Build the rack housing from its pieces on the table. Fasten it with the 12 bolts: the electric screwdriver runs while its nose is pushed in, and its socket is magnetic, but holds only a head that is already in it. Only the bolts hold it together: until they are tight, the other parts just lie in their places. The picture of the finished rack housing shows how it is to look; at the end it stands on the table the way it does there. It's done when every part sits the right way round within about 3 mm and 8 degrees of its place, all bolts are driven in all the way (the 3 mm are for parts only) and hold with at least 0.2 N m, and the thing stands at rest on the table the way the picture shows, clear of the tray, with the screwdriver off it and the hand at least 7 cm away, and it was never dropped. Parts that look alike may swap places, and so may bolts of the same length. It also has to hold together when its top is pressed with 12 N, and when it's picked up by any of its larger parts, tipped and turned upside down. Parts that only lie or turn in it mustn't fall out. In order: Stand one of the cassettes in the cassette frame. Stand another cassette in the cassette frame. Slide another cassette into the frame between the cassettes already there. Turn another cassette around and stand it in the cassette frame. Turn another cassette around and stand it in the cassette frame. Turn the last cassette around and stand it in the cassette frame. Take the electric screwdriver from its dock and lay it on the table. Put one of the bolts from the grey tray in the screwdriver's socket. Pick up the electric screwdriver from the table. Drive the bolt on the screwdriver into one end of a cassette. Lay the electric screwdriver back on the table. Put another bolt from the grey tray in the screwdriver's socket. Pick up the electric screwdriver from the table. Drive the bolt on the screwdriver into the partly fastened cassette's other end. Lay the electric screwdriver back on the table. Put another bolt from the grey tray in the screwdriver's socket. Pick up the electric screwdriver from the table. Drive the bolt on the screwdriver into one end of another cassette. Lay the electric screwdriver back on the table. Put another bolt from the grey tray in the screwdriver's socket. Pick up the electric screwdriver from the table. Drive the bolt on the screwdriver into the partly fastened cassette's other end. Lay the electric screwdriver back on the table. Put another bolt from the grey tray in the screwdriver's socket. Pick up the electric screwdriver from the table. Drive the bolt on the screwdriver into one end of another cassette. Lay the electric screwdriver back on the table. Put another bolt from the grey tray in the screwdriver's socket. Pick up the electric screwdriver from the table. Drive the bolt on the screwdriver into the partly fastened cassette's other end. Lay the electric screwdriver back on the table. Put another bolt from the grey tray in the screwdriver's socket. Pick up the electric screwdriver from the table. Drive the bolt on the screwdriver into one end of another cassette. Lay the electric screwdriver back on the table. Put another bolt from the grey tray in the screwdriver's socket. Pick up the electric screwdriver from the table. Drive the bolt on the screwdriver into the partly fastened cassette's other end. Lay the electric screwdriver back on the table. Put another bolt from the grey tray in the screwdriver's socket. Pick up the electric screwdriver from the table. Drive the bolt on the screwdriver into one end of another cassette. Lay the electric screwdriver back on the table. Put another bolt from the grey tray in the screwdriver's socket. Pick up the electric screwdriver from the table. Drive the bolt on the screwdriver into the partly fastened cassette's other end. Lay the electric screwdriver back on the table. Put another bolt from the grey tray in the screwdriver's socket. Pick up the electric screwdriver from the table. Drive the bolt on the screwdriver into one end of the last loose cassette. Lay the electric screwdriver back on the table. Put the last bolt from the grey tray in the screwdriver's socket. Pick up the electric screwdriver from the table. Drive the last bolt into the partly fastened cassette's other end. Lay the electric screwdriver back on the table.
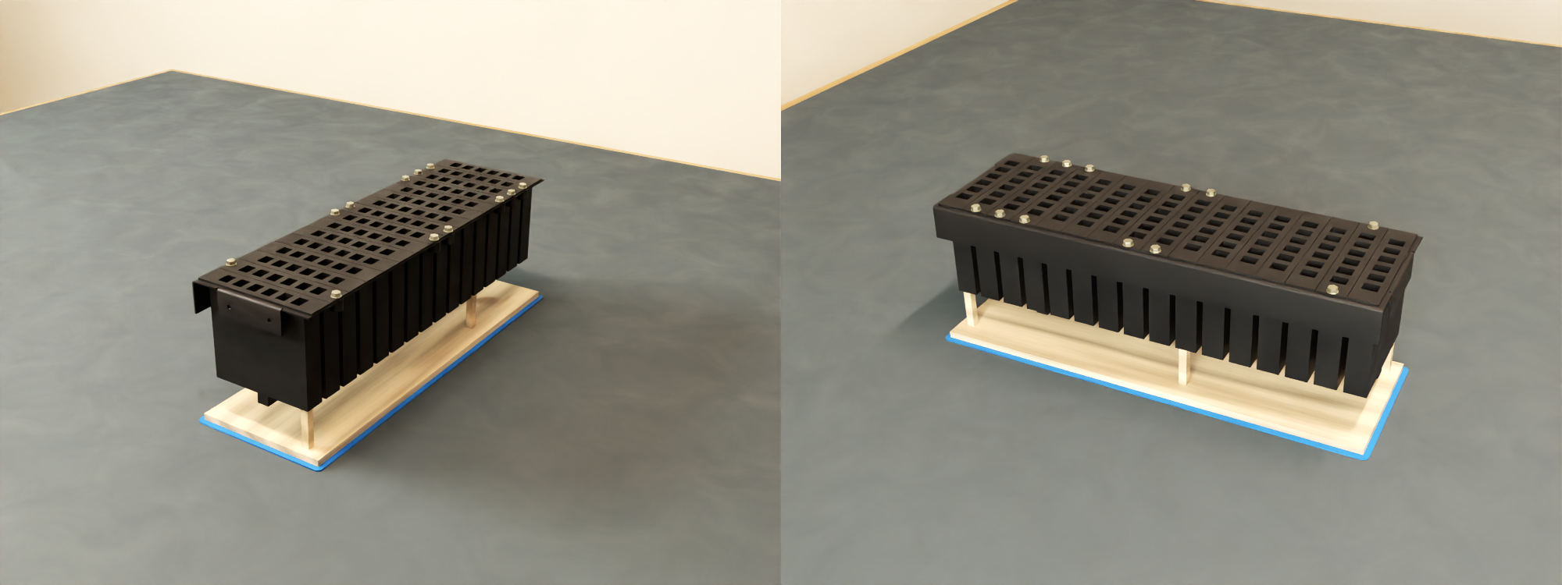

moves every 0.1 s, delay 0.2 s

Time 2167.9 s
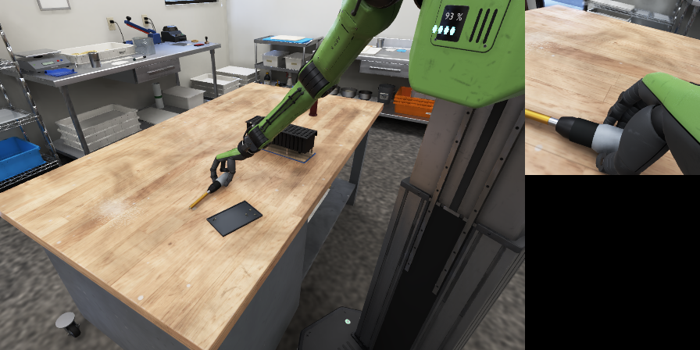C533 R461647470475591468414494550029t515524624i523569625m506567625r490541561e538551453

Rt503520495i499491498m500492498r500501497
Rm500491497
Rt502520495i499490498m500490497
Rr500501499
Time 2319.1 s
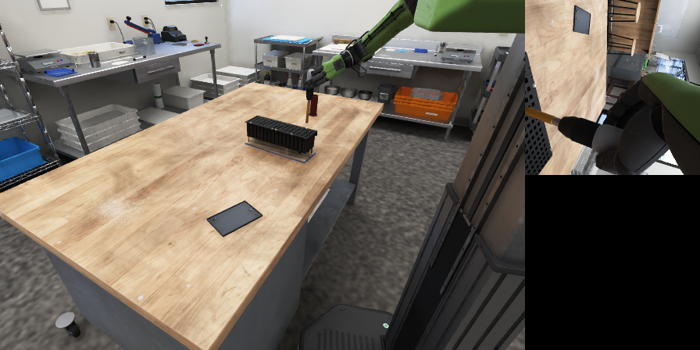C533 R546577536425552541453502412026t515524624i524566625m507564625r490544556e612503489

R507489495490498499500t500526491i498486496m500492497
R511493489483500497500t500525492i498487496m500493497
R513500487479503494500t500524493
R512503488479506493500t500523493i498488496m500494497
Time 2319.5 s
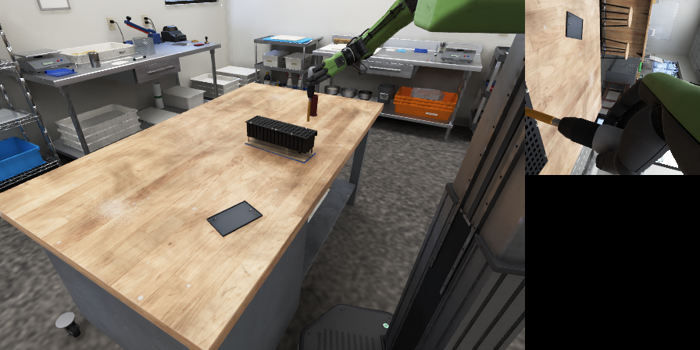C533 R547574535424555535456495410026t515524624i524566626m506564625r490544556e611501489

R508505490480508492500t500522494m500494498
R506507492481510490500i498489497
R503509494483511489500
R501509496484512490500t501522494
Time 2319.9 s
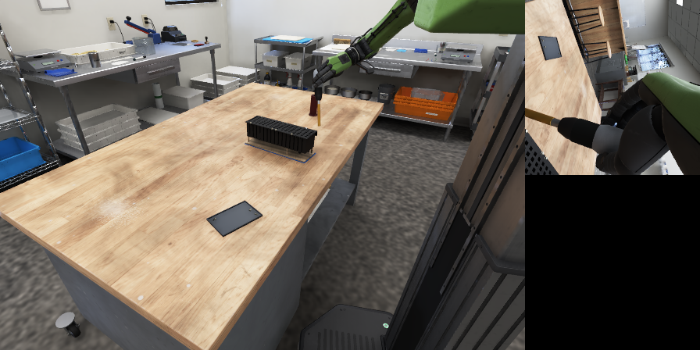C533 R552576530432570521447473419027t514523624i524566625m506564625r490544556e612501489

R499509497484513490500i499489497m500495498
R498509498484514490500
R498509498485515491500
R498509498485515491500
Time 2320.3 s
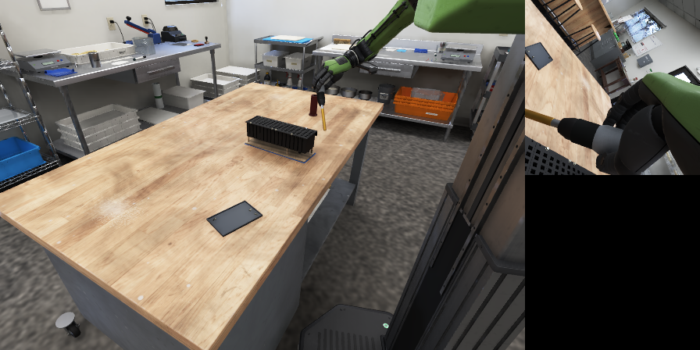C533 R554581527447584513429465439027t514523624i524566625m506564625r490544556e613501489

R497508498485515491500
R497507499486516492500t502522494
R495507501487517493500
R492507504488518493500
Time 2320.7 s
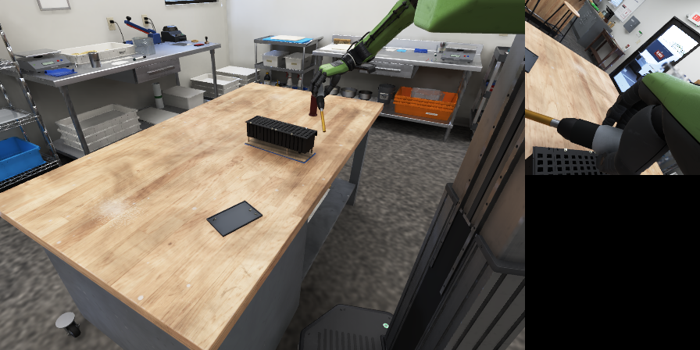C533 R553585526461592503413465465027t514523624i524566625m506564625r490544556e613500489

R486505510492519495500
R481502519497520497500
R484505519499519499500
R491512512500517500500t503522494
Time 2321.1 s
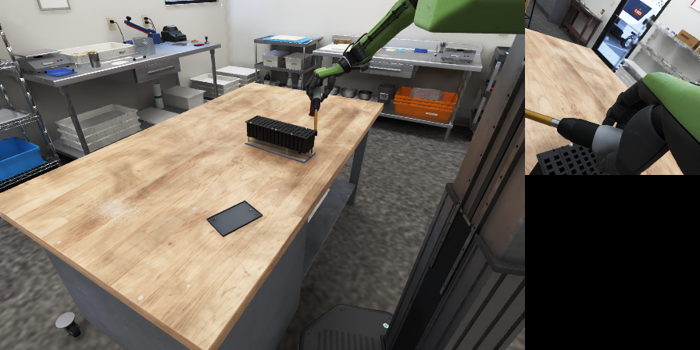C533 R550588528470595496405470496027t514523624i524566625m506564625r490544556e613501489

R497516505500513501500
R500514501500510501500
R500509499500506501500
hold
